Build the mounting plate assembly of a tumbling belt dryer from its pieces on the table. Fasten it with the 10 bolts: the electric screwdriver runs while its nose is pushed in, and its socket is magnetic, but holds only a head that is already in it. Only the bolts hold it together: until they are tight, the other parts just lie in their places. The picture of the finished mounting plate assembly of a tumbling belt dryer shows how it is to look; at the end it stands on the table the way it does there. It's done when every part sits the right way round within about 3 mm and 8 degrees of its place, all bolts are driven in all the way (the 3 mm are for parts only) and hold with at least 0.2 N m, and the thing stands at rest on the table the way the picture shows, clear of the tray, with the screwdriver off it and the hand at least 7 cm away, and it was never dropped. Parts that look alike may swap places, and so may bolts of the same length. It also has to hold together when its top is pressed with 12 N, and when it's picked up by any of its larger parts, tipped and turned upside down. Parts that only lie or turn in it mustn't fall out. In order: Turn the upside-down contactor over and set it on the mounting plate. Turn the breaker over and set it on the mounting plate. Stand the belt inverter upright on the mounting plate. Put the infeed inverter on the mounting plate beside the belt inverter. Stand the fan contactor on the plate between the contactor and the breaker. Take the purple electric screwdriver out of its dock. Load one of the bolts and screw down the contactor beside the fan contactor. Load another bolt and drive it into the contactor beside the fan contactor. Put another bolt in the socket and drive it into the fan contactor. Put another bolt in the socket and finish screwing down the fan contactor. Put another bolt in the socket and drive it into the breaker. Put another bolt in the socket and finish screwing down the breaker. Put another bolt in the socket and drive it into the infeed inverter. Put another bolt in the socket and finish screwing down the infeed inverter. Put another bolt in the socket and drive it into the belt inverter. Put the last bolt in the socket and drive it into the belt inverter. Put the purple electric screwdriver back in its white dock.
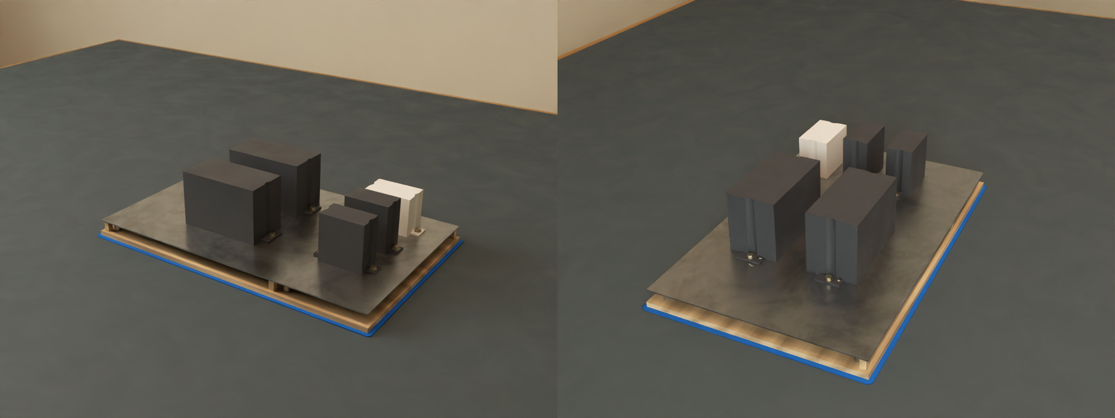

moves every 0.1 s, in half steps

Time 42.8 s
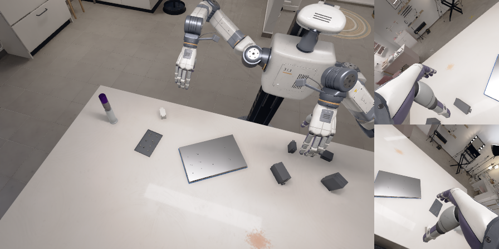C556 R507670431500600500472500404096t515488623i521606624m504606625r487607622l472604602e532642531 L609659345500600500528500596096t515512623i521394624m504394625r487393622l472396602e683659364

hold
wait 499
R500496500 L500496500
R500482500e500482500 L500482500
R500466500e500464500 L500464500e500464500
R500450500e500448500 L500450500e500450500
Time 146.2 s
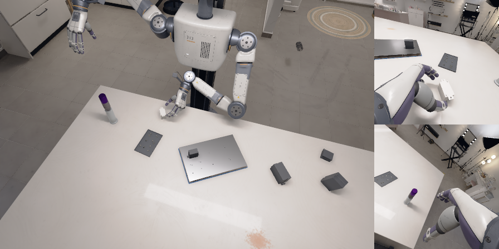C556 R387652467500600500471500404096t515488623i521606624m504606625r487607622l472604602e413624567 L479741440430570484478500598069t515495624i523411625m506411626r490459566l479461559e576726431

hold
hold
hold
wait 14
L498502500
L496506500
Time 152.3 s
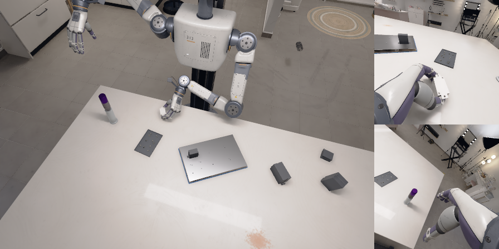C556 R387652467500600500471500404096t515488623i521606624m504606625r487607622l472604602e413624567 L472749439431571484478500597041t515482624i524426625m507425625r490457556l478458551e572728435

L500486498498502500500
L500476498496504496500
L502470498496506492500
L500466496490512484500t503471493
L500472494486518476500i499512497
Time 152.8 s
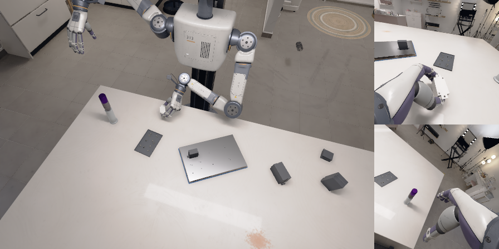C556 R387652467500600500471500404096t515488623i521606624m504606625r487607622l472604602e413624567 L472743438435574484482505598041t514482624i524426625m507425625r490457556l478458551e570725431

L502480492480526468500t504471492e481464458
L502486492478530464500
L502490492476532462500
L502494494477532460500e477456460
L502494492477532460500t503472493
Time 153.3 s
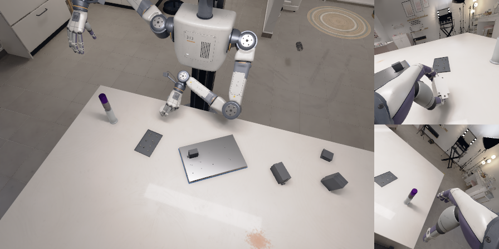C556 R387652467500600500471500404096t515488623i521606624m504606625r487607622l472604602e413624567 L474740436456588483512525596041t515482624i524426625m507425625r490457556l478458551e565715421

L502494492477532460500
L502494492477532460500
L502496494475532460500e472452470
L502496494475532460500t502471492
L502496492475532458500
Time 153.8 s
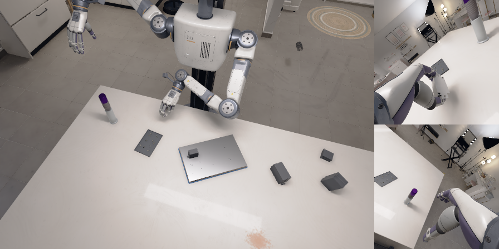C556 R387652467500600500471500404096t515488623i521606624m504606625r487607622l472604602e413624567 L475739434483594471548534581041t516482624i524426625m507425625r490457556l478458551e558704413

L500496494477532458500e470450478
L500496494477532460500
L502496494477532460500
L504498496477532460500
L504498494477532460500
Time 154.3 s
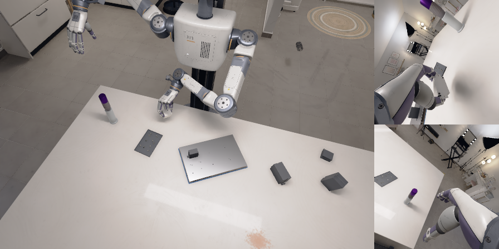C556 R387652467500600500471500404096t515488623i521606624m504606625r487607622l472604602e413624567 L477738432506588452579525556041t515482624i524426625m507425625r490457556l478458551e551692409

L504500494476532462500e484478496
L504504494478530464500e496504502
L504508498482526468500e500514506
L502518498486520476500e502518508
L502528498490514484500e508526512
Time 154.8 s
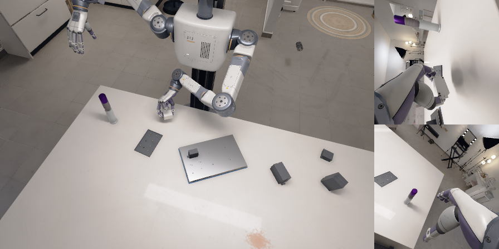C556 R387652467500600500471500404096t515488623i521606624m504606625r487607622l472604602e413624567 L478740430516574435595507532041t515482624i524426625m507425625r490457556l478458551e549691409

L502536498494506490500
L500534500
L498528500
L500518500
hold
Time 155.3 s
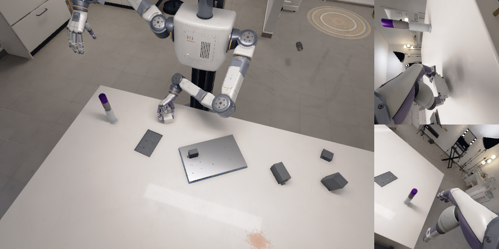C556 R387652467501600500471500404096t515488623i521606624m504606625r487607622l472604602e413624567 L478747430518571432596503529041t515482624i524426625m507425625r490457556l478458551e550696411

L500504500
L500502500500502500500
L500500500
hold
hold
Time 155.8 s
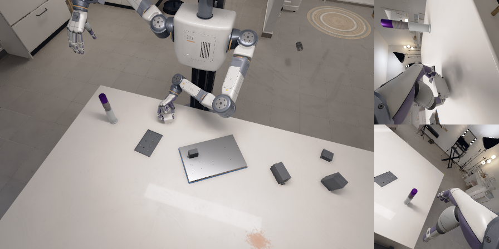C556 R387652467500600500471500404096t515488623i521606624m504606625r487607622l472604602e413624567 L478747430517571432596503528041t515482624i524426625m507425625r490457556l478458551e550696411

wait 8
Lm499514496
Li499512498
hold
Lt503471492
hold
L500502500502500502500
L502506500504500504500
L502508500
L502508500
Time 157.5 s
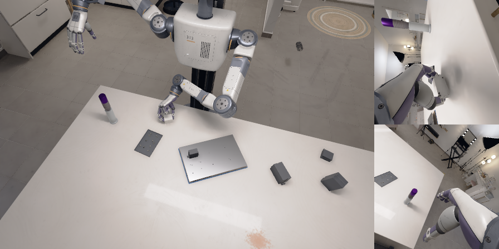C556 R387652467501600500471500404096t515488623i521606624m504606625r487607622l472604602e413624567 L478748430516573434596504528041t516482624i524426625m506425625r490457556l478458551e552697411

L500506500
L500504500
hold
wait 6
Lt501484497i499507499m499508498
L498500502t500499500i500501500m500501500
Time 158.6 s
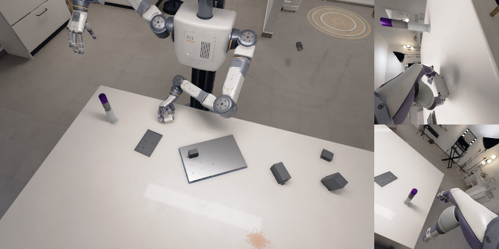C556 R387652467500600500471500404096t515488623i521606624m504606625r487607622l472604602e413624567 L478749430516573434596504528041t515482624i524426625m506425625r490457556l478458551e552697411

Lt500502500i500498500m500498500
Lt500503500i500496500m500496500
Lt500508500i500491500m500491500r500501502l500501501
Lt500511500i500489500m500490500r500501504l500501503
Lt500507500i500493500m500493500l500502506
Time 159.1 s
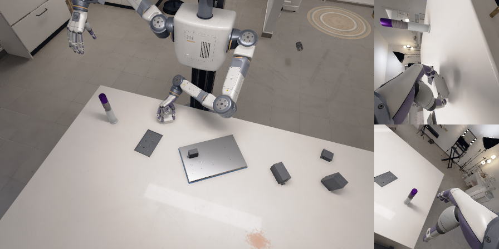C556 R387652467500600500471500404096t515488623i521606624m504606625r487607622l472604602e413624567 L478749430516573434596504528059t515491624i524416625m506416625r490458558l478459552e552697411

Lt500502500r500501506l501501505
Ll500500502
Lr500500503l500500502
Lr500500502
Lr500500502
L500496500l501500502
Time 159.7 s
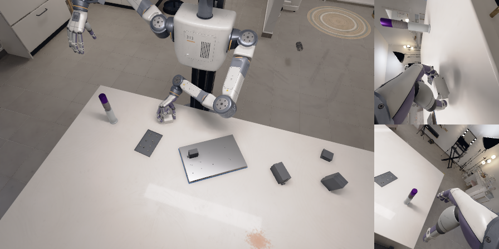C556 R387652467500600500471500404096t515488623i521606624m504606625r487607622l472604602e413624567 L478749430516573434596504528064t515493624i524414625m506413625r490459565l478461558e552697411

L500484498
L500470498
L500456500r500501501
L500452502
L500458502
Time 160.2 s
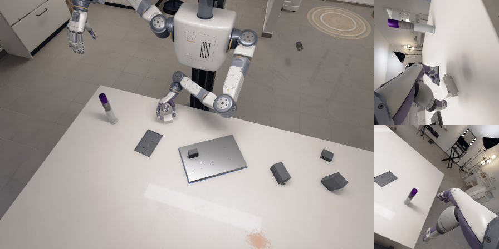C556 R387652467501600500471500404096t515488623i521606624m504606625r487607622l472604602e413624567 L478741430516573434596504528064t515493624i524414625m506413625r490460566l479461559e551694410

L500472500e496484492
hold
hold
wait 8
Lt500501500i500499500m500499500
L500500500504502500500t500502500i500497500m500498500
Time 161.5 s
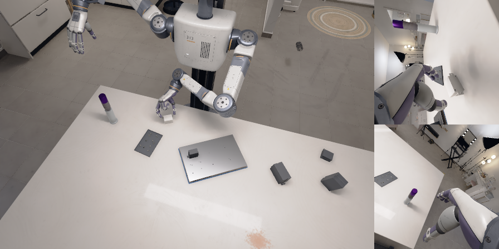C556 R387652467500600500471500404096t515488623i521606624m504606625r487607622l472604602e413624567 L478738430516573434596504528065t515493624i524414625m506413625r490460566l479460559e551692409

L500498500510502502500
L502496496518500504500
L502496494528500506500
L502494492538502510500
L504492490548502513500
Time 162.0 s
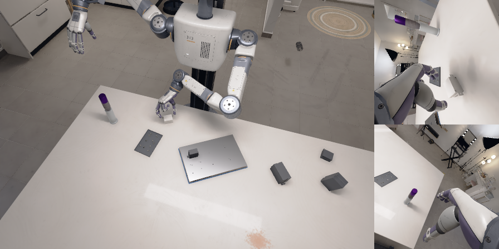C556 R387652467501600500471500404096t515488623i521606624m504606625r487607622l472604602e413624567 L478737430512585449596503528068t515495624i524411625m506412625r490460566l479460559e559693407

L506492488552502513500e578498485
L504492488552502513500
L502490490552502515500
L502492490554502515500
L504492488554502515500
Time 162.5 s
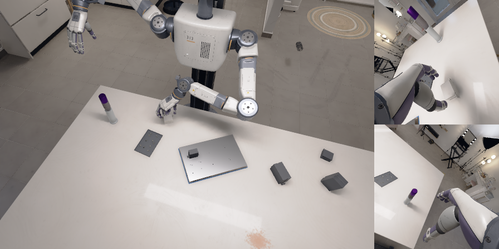C556 R387652467501600500471500404096t515488623i521606624m504606625r487607622l472604602e413624567 L479736429501600491596501527068t515495624i524411625m506412625r490460566l479460559e578693404

L504494488554502513500
L504496488554502513500e552500505
L504496488552502515500
L504498488552502515500
L504500490552502513500
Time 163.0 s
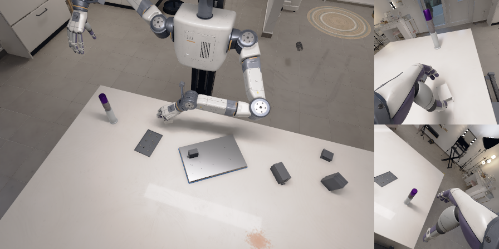C556 R387652467501600500471500404096t515488623i521606624m504606625r487607622l472604602e413624567 L479735428490593537597500525068t515495624i524411625m506412625r490460566l479460559e590694406

L502502490550500513500
L502508492546500513500
L500518494536500510500
L500526498524502506500
L500526500514502502500
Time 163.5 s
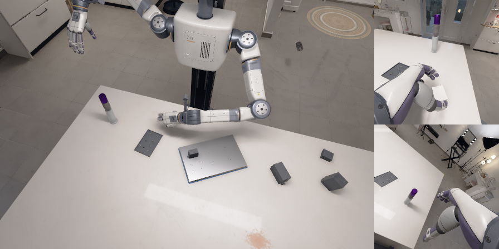C556 R387652467500600500471500404096t515488623i521606624m504606625r487607622l472604602e413624567 L479737427483573566597500524068t515495624i524411625m506412625r490460566l479460559e593702411

L500522500
L500514500502500500500
hold
hold
hold
hold
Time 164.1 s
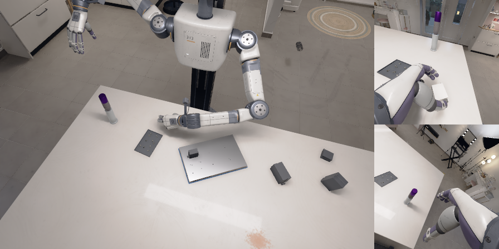C556 R387652467500600500471500404096t515488623i521606624m504606625r487607622l472604602e413624567 L479740427483571568597500524068t515495624i524411625m506412625r490460566l479460559e592704412

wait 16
L500502500
L500508502
L498518502
L498524502
L500530502
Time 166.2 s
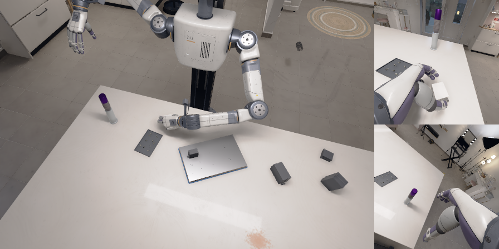C556 R387652467500600500471500404096t515488623i521606624m504606625r487607622l472604602e413624567 L479743427483571568597500524068t515495624i524411625m506412625r490460566l479460559e592706413

L500532500
L500530500
L500520500
L502514500
hold
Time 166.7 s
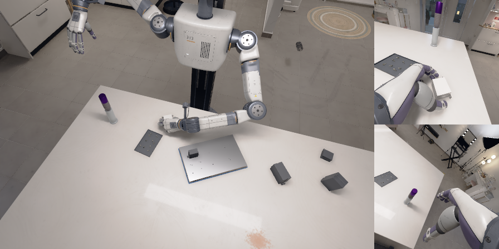C556 R387652467500600500471500404096t515488623i521606624m504606625r487607622l472604602e413624567 L479749427483571568597500524068t515495624i524411625m506412625r490460566l479460559e591708415

hold
hold
Lt500489500i500511500m500511500
Lt500488500i500513500m500512500
Lt500489500i500512500m500512500
Lt500490500i500512500m500512500
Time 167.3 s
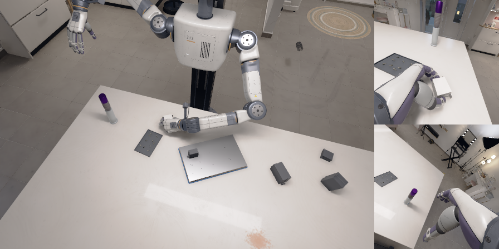C556 R387652467500600500471500404096t515488623i521606624m504606625r487607622l472604602e413624567 L479749427483571568597500524046t515484625i524423625m506423626r490460566l479460559e591708415

Lt500498500i500501500m500501500
Lt501492498i499503499m500503498r500499499l500500499
Lt502480496i499507498m500507497r500500497l500500497
Lt502472493i498513497m499513496
Lr500500497l501500497
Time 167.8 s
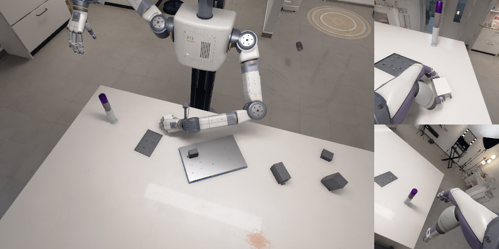C556 R387652467500600500471500404096t515488623i521606624m504606625r487607622l472604602e413624567 L480749427483571568597500524042t515482624i524425625m506425625r490460564l479460557e591708415

Lt502472493i499516497m499516496r500500497
Lr500500497l500499498
Lr500500497l500500498
Lm500514495r500500497l500500498
Ll500499498
Li498514497r499499498l500499498
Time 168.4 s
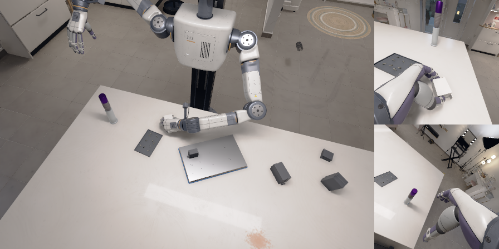C556 R387652467500600500471500404096t515488623i521606624m504606625r487607622l472604602e413624567 L479749427483571568597500524041t515482624i524426625m506426625r491460559l479460553e591708415

hold
Lr500499498l500499499
Lr500499499l500499499
hold
Lr500498499
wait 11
L500496500
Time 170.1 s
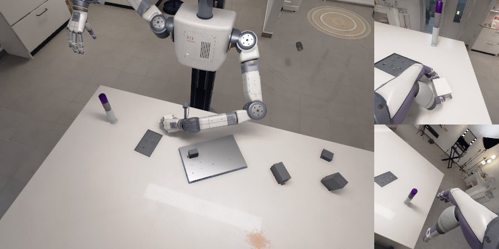C556 R387652467500600500471500404096t515488623i521606624m504606625r487607622l472604602e413624567 L479749427483571568597500524041t515482624i523426625m506426625r490457556l478458551e591708415

L498488500e500490492
L500474498498500500500
L502460494494500500500
L508442488486500496500
L512426480478500494500
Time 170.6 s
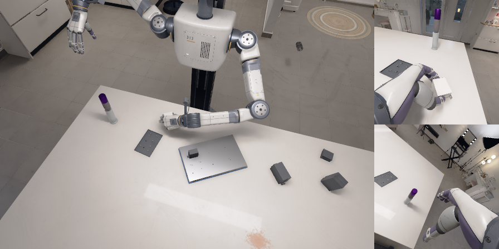C556 R387652467501600500471500404096t515488623i521606624m504606625r487607622l472604602e413624567 L480740425485576563597500524041t515482624i523426625m506426625r490457556l478458551e593703412

L518420472470500492500i499514497
L522420464464500490500
L525428454460500489500e514424468
L529444446458500489500
L535462434458500489500
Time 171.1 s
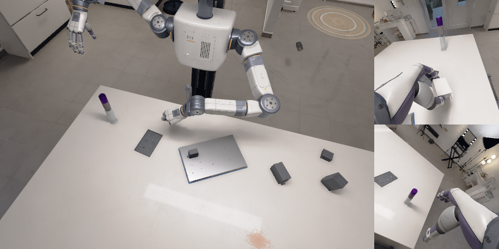C556 R387652467501600500471500404096t515488623i521606624m504606625r487607622l472604602e413624567 L487723413491593535597500524041t515482624i524426625m506426625r490457556l478458551e597686404

L541480427458498487500
L543490421456498487500
L545496419456500487500
L545498419456500487500
L545500421458500489500
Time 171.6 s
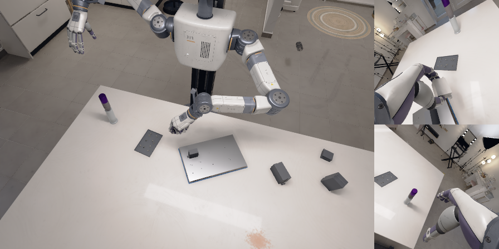C556 R387652467501600500471500404096t515488623i521606624m504606625r487607622l472604602e413624567 L498721391501600497597499525041t515482624i524426625m506426625r490457556l478458551e603677403

L545500421456500489500
L547500419456500487500e526480504
L547502419456500487500
L545504417456498487500m499514496
L543510419456498489500
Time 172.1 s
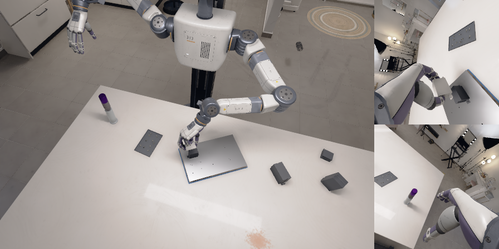C556 R387652467500600500471500404096t515488623i521606624m504606625r487607622l472604602e413624567 L510722368511591460596499526041t515482624i524426625m506426625r490457556l478458551e610674404

L543520419458500489500
L541534429460500489500
L537546438462500490500
L527552454470500492500
L518554468478500494500
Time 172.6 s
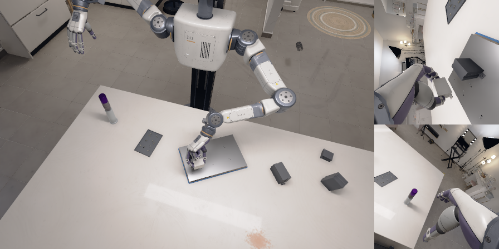C556 R387652467500600500471500404096t515488623i521606624m504606625r487607622l472604602e413624567 L520731351518573435596500526041t515482624i524426625m506426625r490457556l478458551e613680407

L508548482488500498500e496526506
L502542492494500500500
L502532496
L500522500
L502512500
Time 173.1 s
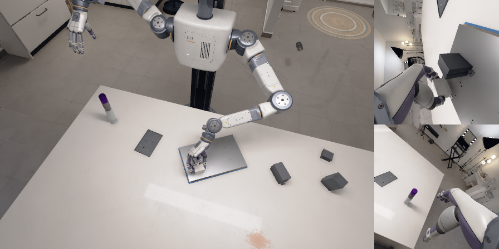C556 R387652467500600500471500404096t515488623i521606624m504606625r487607622l472604602e413624567 L520740349519571432596500526041t515482624i524426625m506426625r490457556l478458551e612685409

hold
hold
hold
hold
hold
hold
hold
hold
hold
Lm500514496
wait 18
Lt502471492
hold
hold
L500502502t502472493
L500504502
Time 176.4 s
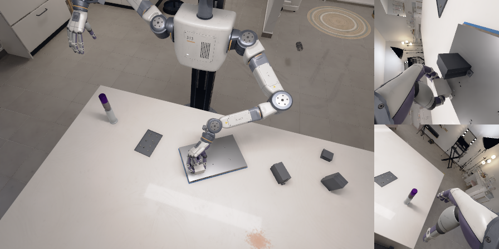C556 R387652467500600500471500404096t515488623i521606624m504606625r487607622l472604602e413624567 L520740350519571432596500527041t515482624i524426625m506426625r490457556l478458551e613685409

L498506502502500498500
L498506500
L498508500
L500508500
L500508500
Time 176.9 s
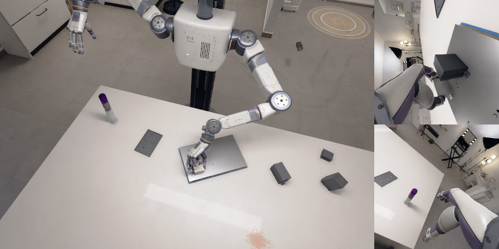C556 R387652467501600500471500404096t515488623i521606624m504606625r487607622l472604602e413624567 L520742350519571432596499527041t515482624i524426625m506426625r490457556l478458551e612686409

L500506500
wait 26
Lm500514495
hold
hold
hold
hold
hold
hold
hold
hold
hold
hold
hold
hold
hold
hold
hold
hold
hold
Lt502476495i499512498m499512497
Lt501490499i500505500m500505499
Lt500501500i500499500m500499500
Lt500502500i500497500m500497500
Lt500504500i500495500m500495500
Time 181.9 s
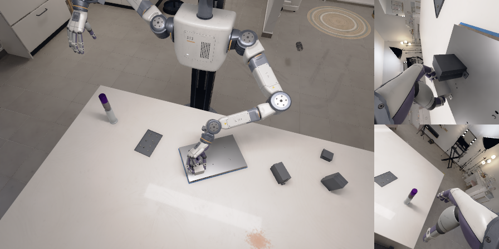C556 R387652467500600500471500404096t515488623i521606624m504606625r487607622l472604602e413624567 L520743350519571432596499527045t514484624i524424625m506424626r490457556l478458551e612686409

Lt501511500i500488500m500488500r500500503l500502502
Li500491500m500491500r500501504l501502503
L500500500t501505500r500502507l501502506
hold
Lt500499500r499499503l500501503
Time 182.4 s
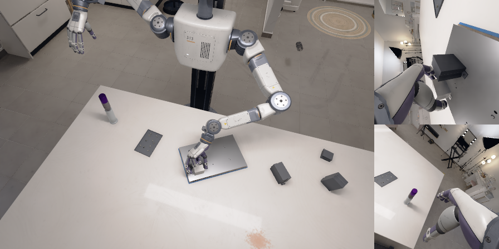C556 R387652467500600500471500404096t515488623i521606624m504606625r487607622l472604602e413624567 L520743350519571432596499526065t515494624i524414626m506414626r490459563l479461557e612687409

Lt500499500r500500502l500500502
L500496500r500500502l500500502
L500488500
L502474500r500501501
L504460500502500500500r500501501
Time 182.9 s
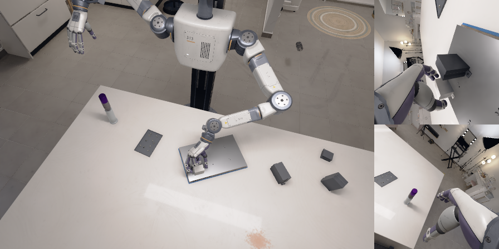C556 R387652467501600500471500404096t515488623i521606624m504606625r487607622l472604602e413624567 L520739350519571432596499526064t515493624i524414626m506414626r490459566l479461559e612685409

L510448500504500502500
L518446502510498506500t500501500i500499500m500499500e524458498
L534452502520496510500
L552462505530494514500
L568470505540492519500
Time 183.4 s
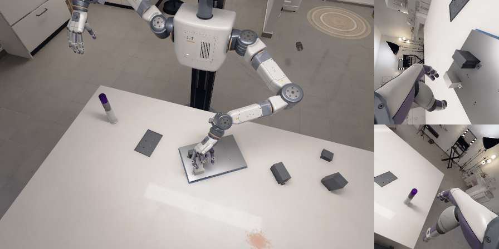C556 R387652467501600500471500404096t515488623i521606624m504606625r487607622l472604602e413624567 L529728351515583446596502529065t515493624i524413626m506413626r490460566l479461559e620676410

L580474507546490521500
L586478507548490523500
L588480505550488525500
L588480503550488525500
L586482503550488525500
